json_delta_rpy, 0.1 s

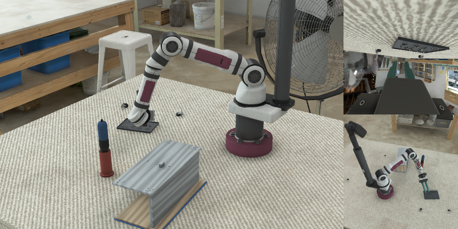R 91 -406 63, -78 -50 -39, 54 -84 0, 20. Camera 1475 824 887, -71 -57 -41, -61 79 -3

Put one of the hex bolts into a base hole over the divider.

{"arm": {"position": {"x": 0.0, "y": 0.0, "z": -3.0}, "grip": 0.18}}
